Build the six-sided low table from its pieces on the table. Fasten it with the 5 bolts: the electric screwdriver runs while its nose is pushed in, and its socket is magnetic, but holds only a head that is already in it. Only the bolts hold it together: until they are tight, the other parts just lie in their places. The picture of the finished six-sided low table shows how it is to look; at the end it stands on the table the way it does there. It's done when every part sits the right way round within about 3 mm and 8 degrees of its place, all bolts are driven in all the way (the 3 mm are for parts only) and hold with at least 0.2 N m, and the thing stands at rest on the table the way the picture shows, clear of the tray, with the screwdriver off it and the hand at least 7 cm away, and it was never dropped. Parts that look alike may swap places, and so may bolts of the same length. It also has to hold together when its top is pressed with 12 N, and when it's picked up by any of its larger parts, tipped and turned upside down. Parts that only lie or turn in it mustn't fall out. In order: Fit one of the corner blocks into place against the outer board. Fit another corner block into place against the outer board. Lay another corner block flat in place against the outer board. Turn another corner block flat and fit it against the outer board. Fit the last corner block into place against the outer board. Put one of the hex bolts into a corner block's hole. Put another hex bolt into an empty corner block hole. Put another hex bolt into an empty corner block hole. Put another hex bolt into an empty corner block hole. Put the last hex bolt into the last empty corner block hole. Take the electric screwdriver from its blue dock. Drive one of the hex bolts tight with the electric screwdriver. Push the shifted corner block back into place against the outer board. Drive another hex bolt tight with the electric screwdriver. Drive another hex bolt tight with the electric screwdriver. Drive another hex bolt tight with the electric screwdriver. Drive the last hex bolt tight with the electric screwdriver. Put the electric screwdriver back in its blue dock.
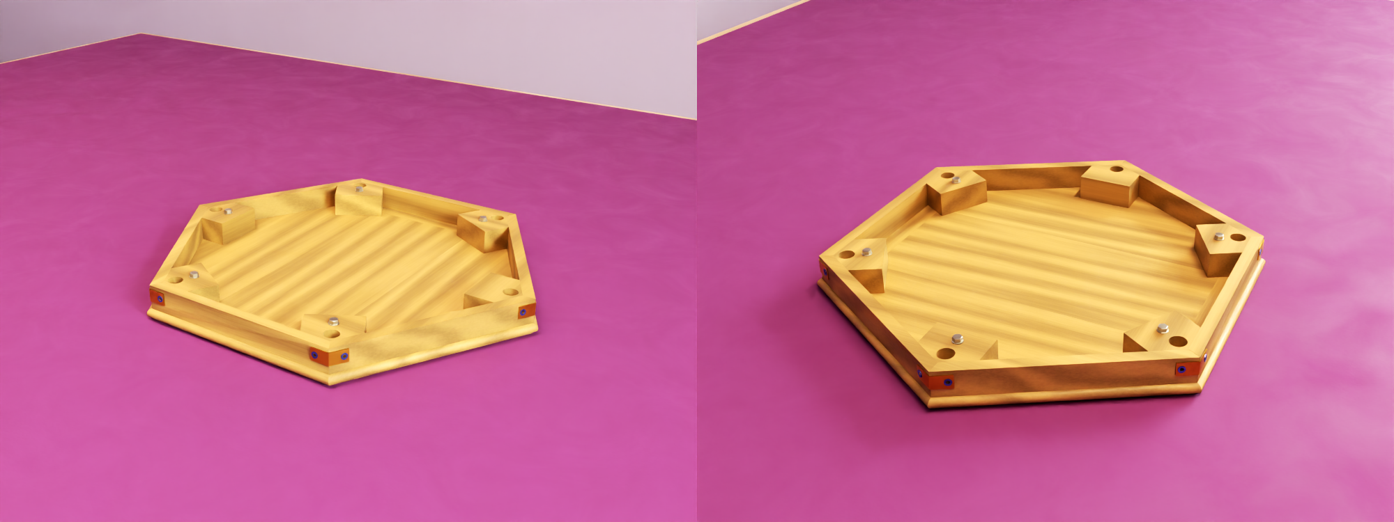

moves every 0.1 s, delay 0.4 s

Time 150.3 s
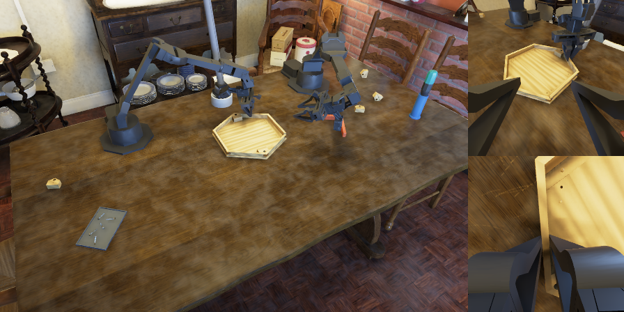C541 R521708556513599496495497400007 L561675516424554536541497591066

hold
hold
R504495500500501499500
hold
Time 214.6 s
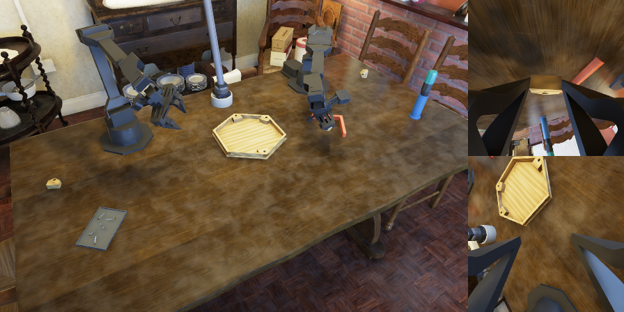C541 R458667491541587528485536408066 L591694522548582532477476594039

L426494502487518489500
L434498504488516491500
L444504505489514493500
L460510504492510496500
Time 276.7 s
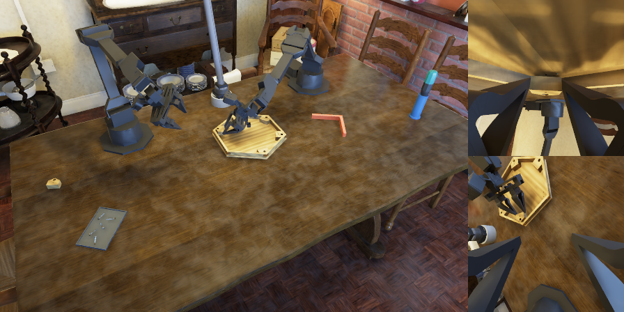C541 R458667491541587528485536408066 L492707530433573510485501401039

hold
L497497499499500501500
hold
hold
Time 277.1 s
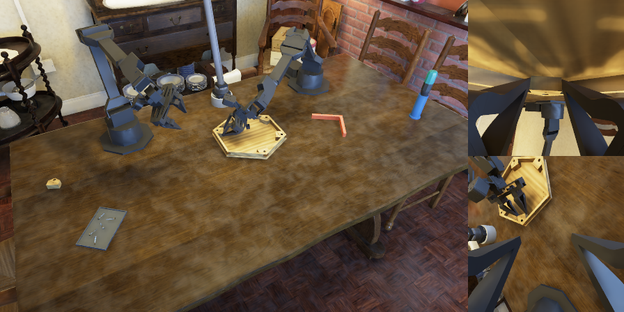C541 R458667491541587528485536408066 L491708530432573510485500401039

hold
hold
hold
hold
hold
hold
hold
L497496499
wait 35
L497495499499500501514
L496492498498500501511
L496489498498500502500
hold
hold
hold
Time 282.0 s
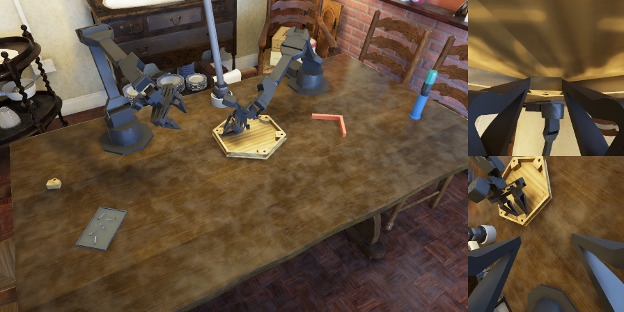C541 R458667491541587528485536408066 L491709530432573510485500401049

L496488498
hold
hold
hold
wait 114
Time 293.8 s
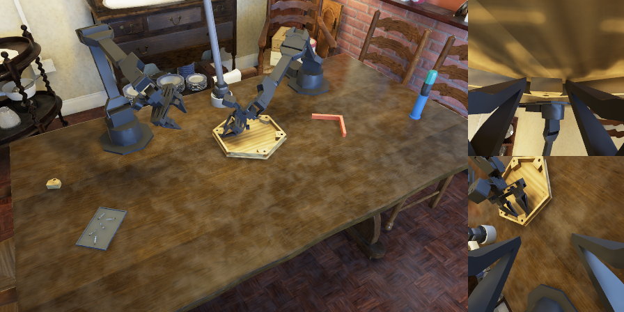C541 R458667491541587528485536408066 L491709531432573511485500401050

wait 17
R501496499 L497485497
R498498492499502500500 L497473495496500503500
R495501484498505501500 L497460493495500504500
R488506471498510504500 L498450493
R481510460497513506500 L499442493494499504500
R473512449497517508500 L503436492494499504500
R465513443496519509496 L510436492495497503500
R457514441497520509500 L526439487498493502500
R452516443497521510500 L542441482500488501500
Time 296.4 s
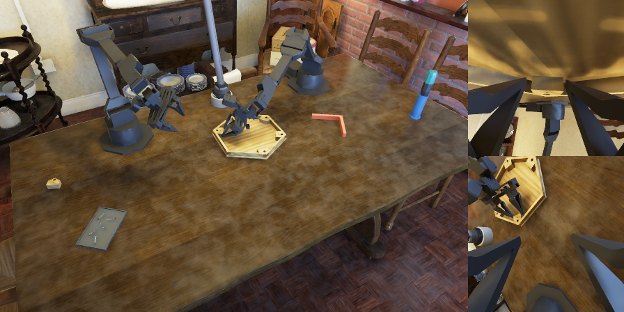C541 R454669485539589524477535409066 L491706531433573511485501401050

R447517445497521510500 L557443482503485500500
R445518448497521510500 L565444484504482499504
R442517453498520510500 L570445488504481498500
R440515459499520510496 L572447493504481498500
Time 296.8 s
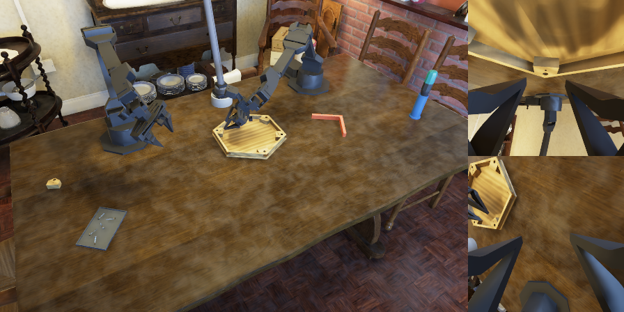C541 R442675470533593515457530415062 L496696529433573508490502401050

R437514465499519510500 L573449498504481498500
R434514469499519510500 L573451503504480498500
R430515472500519510500 L572454509505479498500
R428515475501519510500 L571456513505479498505
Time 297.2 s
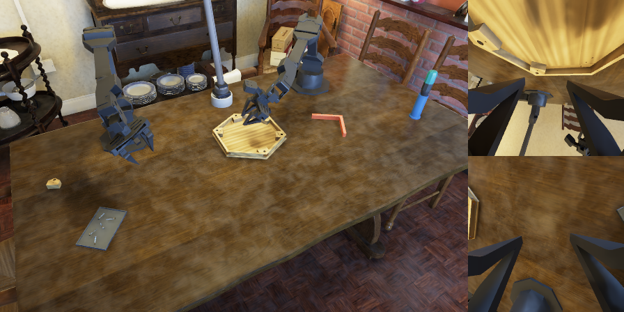C541 R423682455524597509434522428058 L519686524435576501512512401054

R426515479501519510500 L571459519506478498500
R424514483501519510497 L572461524506478498500
R424513489501519510500 L571463530506477498500
R424512495502518510496 L570464534506476498503
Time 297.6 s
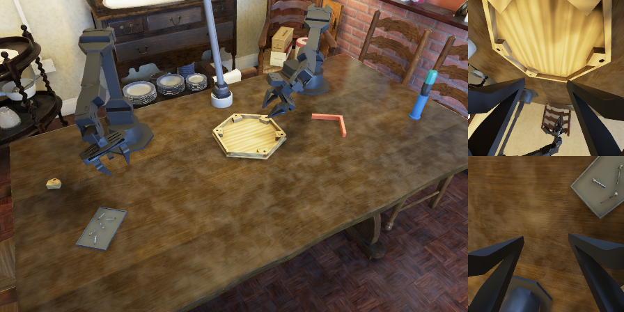C541 R405687449516598507421517440058 L538679526438579496531519407057

R425512501503518510500 L567467540507475498500
R426512505503517509500 L564471545507475498503
R427511510503517509500 L560476550508474498500
R429510514503517509500 L555481553508474498500
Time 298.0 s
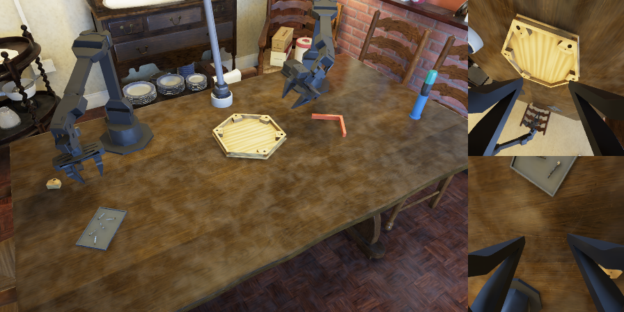C541 R382692447507599508410510457051 L559673533443581490553527420062

R435509515503515508500 L548485552508475498500
R443508514503513507500 L541489549507478498500
R459511510502509505500 L530492539505482498500
R474513506501506503500 L521495529503487499500
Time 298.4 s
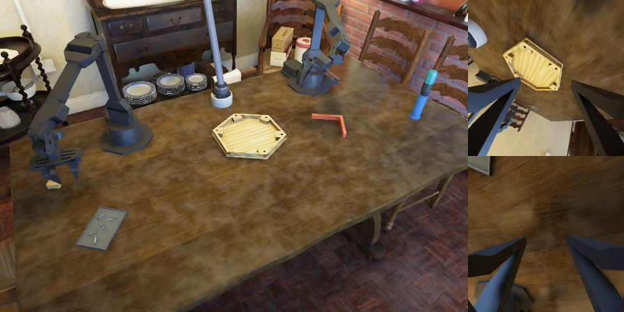C541 R361697451500599513403503474051 L578668547448584484573534441065

R486510502 L512495518
hold
hold
hold
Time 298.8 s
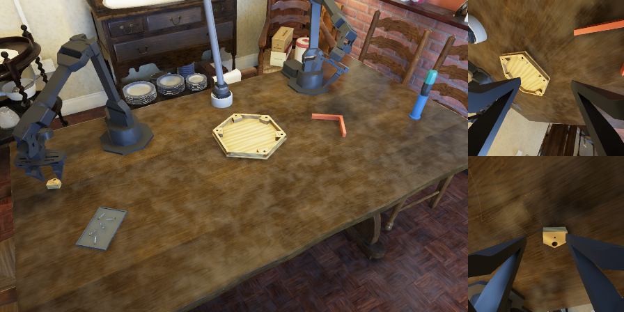C541 R347702456497598518401499486051 L590667560454587481585537462065

hold
hold
hold
hold
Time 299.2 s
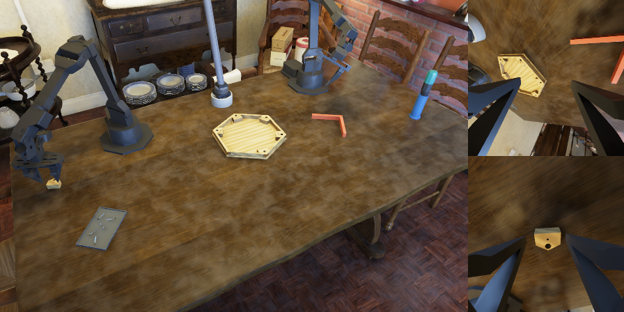C541 R346703456496598517401499486051 L591667561454587481585537463065

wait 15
R498501499
R498506499
R497512499
R497516501
R498518502
R499517503
R499514503
hold
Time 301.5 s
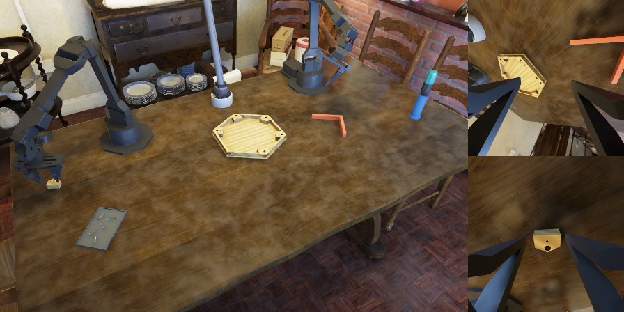C541 R346705455496598517401499486051 L591667561454587481585537463065

hold
hold
hold
R499500501499501500480
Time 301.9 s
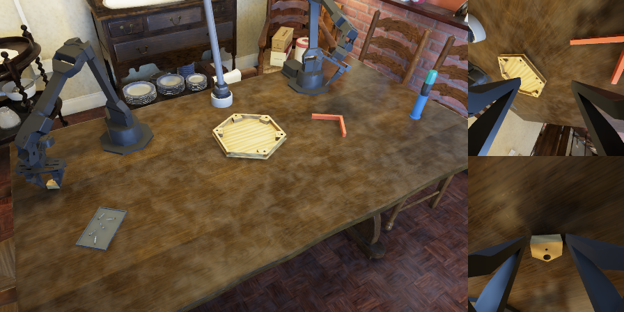C541 R346710456496598517401499486051 L591667561454587481585537463065

hold
hold
hold
hold
hold
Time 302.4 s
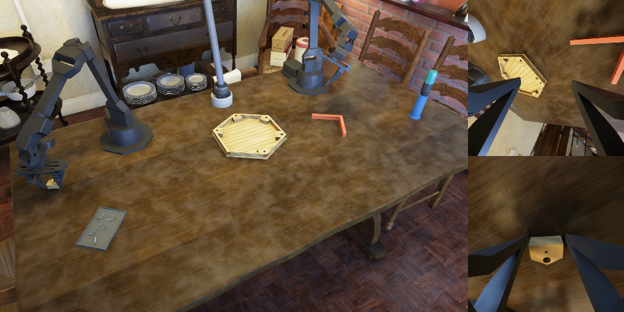C541 R346710456496598517401499486051 L591667561454587481585537463065

hold
hold
hold
hold
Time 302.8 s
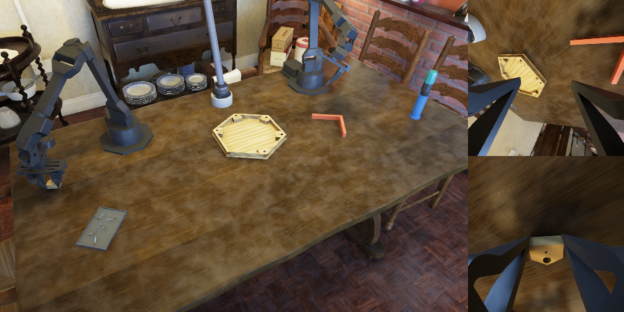C541 R346710456496599517401499487040 L591667561454587481585537464065

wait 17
R499493499 L500493501
R499481496498500501500
R502468491497498502500 L500494500
R510456482496493502500
R522455471495486502500
R537468463497479501500
R550481457498474501500
R560486455498471501500
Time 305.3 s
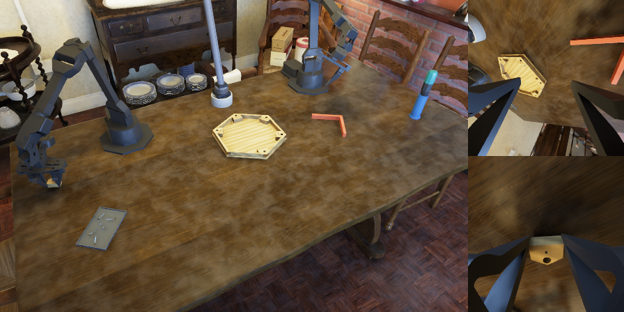C541 R347707456497598518401499485040 L591667561454587481585537464065

R567490457498470501500
R570493461499470500500
R573495466499470500500
R575495471499470500500
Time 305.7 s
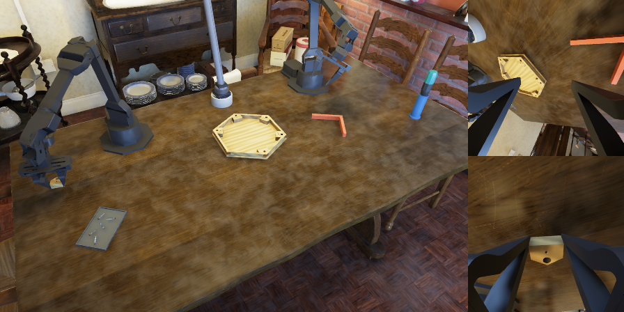C541 R359701445492598516407499462040 L591667561454587481585537464065

R577494477499471500500
R577493483499471500500
R576493488499471500500
R575493494499471500500
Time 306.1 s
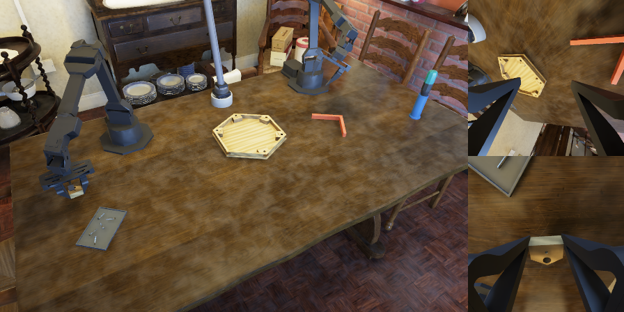C541 R381700435488598513423499436040 L591667561454587481585537464065

R575493498498472500500
R575493502499472500500
R575493505499473500500
R575493510499473500500
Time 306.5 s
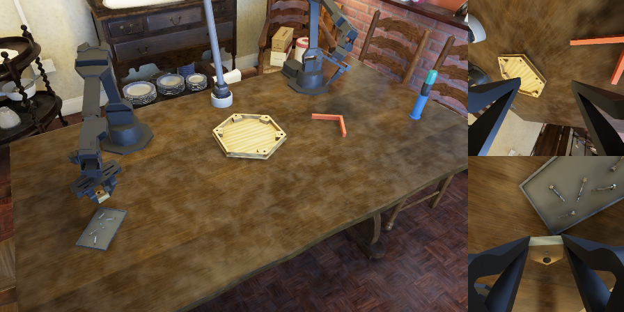C541 R406699432484598509449500414040 L591667561454587481585537464065

R575493515499473499500
R573494519499473499500
R572495523499473499500
R572496527499473499500
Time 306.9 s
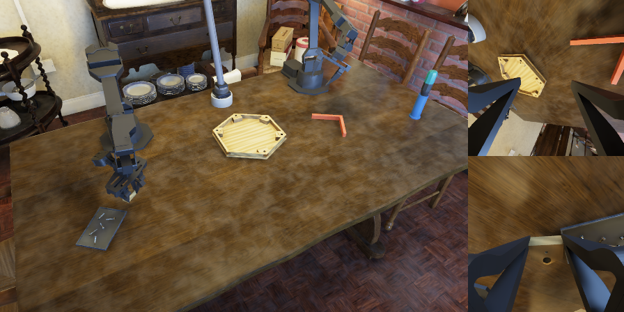C541 R428699434482598505476500403040 L591667561454587481585537464065

R572496532499474499500
R571495536499474500500
R570494539499474500500
R567495543499474499500
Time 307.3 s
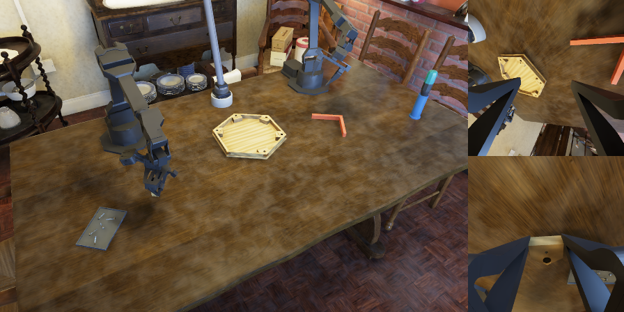C541 R446699440482598500500501400040 L591667561454587481585537464065

R564496546499474499500
R561496549499474499500
R557496552499475499500
R554494556499475499500
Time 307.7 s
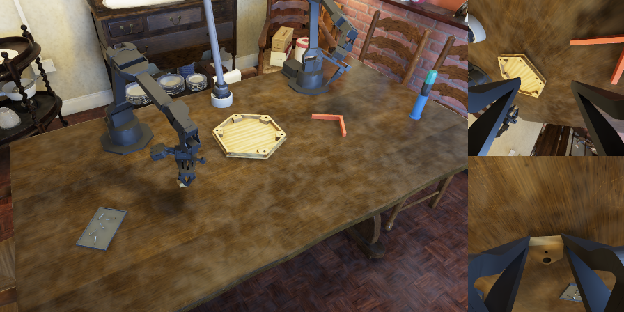C541 R467699452482598496527501404040 L591667561454587481585537464065

R550493559499475499500
R547492561499475499500
R544492562499475499500
R540491564499476499500
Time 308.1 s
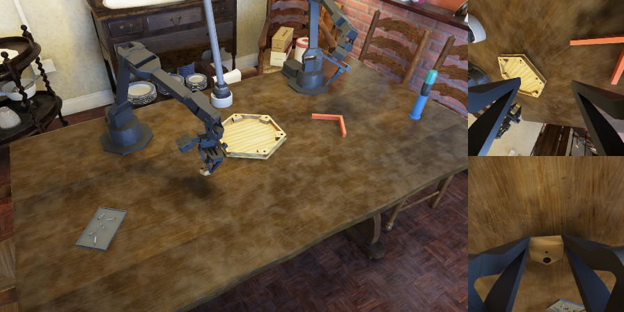C541 R483699467483598492551501414040 L591667561454587481585537464065

R535494562499477499500
R528501556499480499500
R520508544500484499500
R512512528
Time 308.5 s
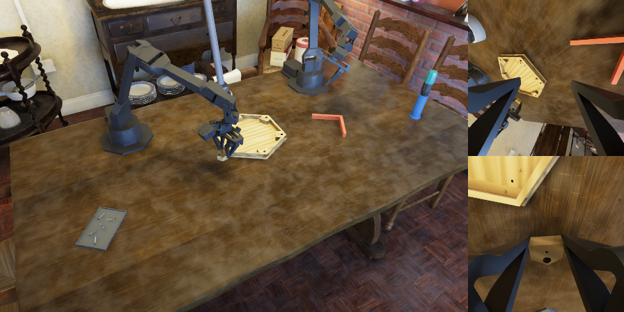C541 R496699486486598487571502430040 L591667561454587481585537464065

R507511514500494498500
hold
R501504502
hold
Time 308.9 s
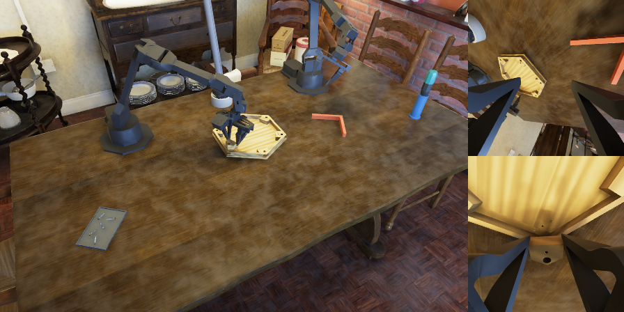C541 R502701501487598485583502444040 L591667561454587481585537464065

hold
hold
hold
hold
